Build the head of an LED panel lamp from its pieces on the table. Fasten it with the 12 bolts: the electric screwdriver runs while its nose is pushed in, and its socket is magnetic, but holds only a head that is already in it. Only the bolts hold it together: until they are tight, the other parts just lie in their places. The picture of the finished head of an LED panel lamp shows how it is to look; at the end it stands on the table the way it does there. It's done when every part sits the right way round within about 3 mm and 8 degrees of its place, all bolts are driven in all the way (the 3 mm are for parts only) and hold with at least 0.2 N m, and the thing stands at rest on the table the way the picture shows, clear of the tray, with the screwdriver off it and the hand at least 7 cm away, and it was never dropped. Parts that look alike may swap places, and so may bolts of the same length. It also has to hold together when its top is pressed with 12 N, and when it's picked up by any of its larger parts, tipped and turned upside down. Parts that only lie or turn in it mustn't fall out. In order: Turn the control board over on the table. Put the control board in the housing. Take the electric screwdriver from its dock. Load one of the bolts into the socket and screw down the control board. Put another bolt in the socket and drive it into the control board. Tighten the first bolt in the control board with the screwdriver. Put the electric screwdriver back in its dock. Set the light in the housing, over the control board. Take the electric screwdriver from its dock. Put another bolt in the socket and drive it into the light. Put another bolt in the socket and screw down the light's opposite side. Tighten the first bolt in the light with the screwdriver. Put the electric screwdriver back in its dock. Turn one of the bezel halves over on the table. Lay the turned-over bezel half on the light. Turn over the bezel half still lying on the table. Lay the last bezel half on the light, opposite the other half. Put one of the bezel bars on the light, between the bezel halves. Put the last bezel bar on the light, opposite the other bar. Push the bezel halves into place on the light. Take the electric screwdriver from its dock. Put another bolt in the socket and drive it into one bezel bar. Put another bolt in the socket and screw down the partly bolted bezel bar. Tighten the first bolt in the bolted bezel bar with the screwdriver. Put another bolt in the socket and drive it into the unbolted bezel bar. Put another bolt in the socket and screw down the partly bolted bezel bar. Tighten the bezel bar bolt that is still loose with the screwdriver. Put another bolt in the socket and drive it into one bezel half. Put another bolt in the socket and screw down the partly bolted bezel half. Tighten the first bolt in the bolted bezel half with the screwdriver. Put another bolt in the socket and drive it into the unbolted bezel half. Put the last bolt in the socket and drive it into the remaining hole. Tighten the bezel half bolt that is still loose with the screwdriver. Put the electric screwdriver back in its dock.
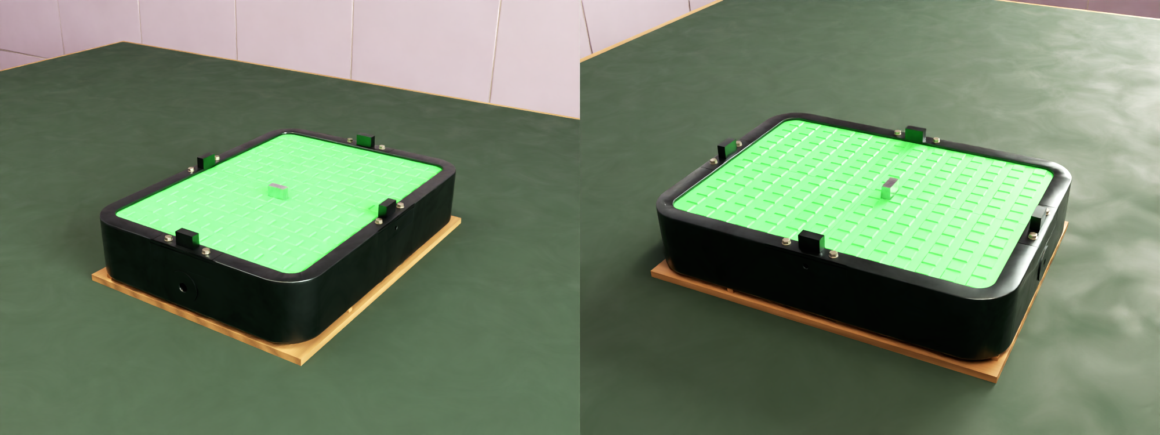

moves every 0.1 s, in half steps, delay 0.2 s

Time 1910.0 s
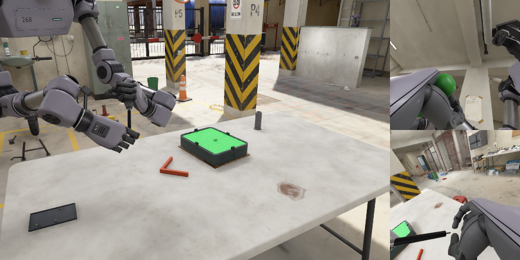C522 R445586447528563573588513455001t515535608i522558610m505544574r489540566l473538560e341562467 L423555481407480470467582548000t515478623i519472614m505457576r489461575l474464573e404553550

R514534493486486497500 L512524501519492505500
R518540500481480495500 L516534504525490508500
R521544505475478494500 L519542505530488511500
R524544510475478494500 L519544507532488512500
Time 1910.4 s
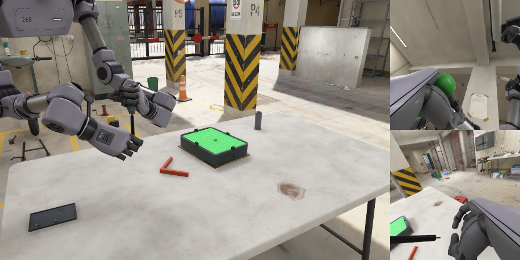C522 R448594446522569569593507463001t515535608i522558610m505544574r489540566l473538560e346561464 L426560481410480462461573556000t515478623i519472614m505457576r489461575l474464573e402555554

R524546512473476493500 L519546507532486512500
R524546510473474493500 L520546503532486512500
R522546512473474493500 L520544501532486512500
R522546510473476493500 L520544501534486512500
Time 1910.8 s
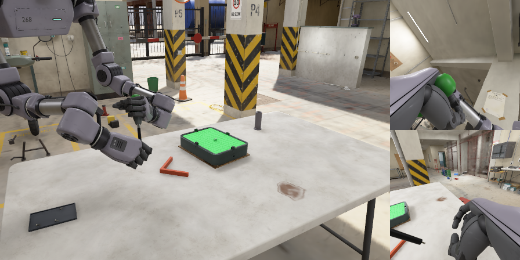C522 R453604447514580558598497480001t515535608i522558610m505544574r489540566l473538560e353559465 L430570482416482450449554567000t515478623i519472614m505457576r489461575l474464573e399558560

R522546512473476491500 L519544505535486510500
R522546512473476491500 L519544505535486510500
R520544509473476493500 L520540503532486512500
R522544512473476493500 L521540499532486512500
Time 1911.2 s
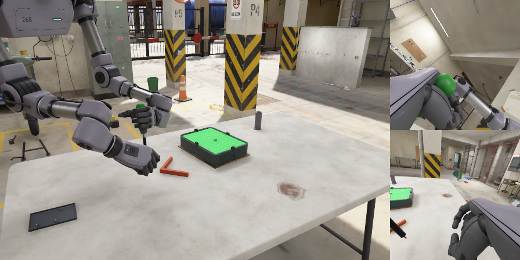C522 R457614449510590543599489500001t515535608i522558610m505544574r489540566l473538560e361555466 L435580482422489438438531572000t515478623i519472614m505457576r489461575l474464573e395561565

R521544513473476493500 L518540500533486510500
R521546513475476494500 L518538502533488510500
R520542511477478494500 L514532503527490509500
R513524505 L510518500517492504500
